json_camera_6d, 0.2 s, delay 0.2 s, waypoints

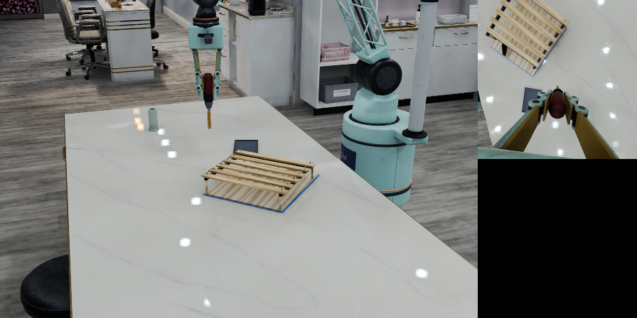R -108 -237 1987, 1 93 37, -100 1 1, 32. Base. Camera 786, -1 -93 -38
{"arm": {"position": [-0.108, -0.237, 1.987], "rotation": [-0.009, 0.375, -0.927, -1.000, 0.009, 0.013], "gripper": 0.032}, "base": [0.000, 0.000, 0.000]}

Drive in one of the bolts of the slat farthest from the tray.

{"arm": {"position": [-0.109, -0.238, 1.987], "rotation": [-0.009, 0.373, -0.928, -1.000, 0.008, 0.013], "gripper": 0.015}, "base": [0.000, 0.123, 0.003]}
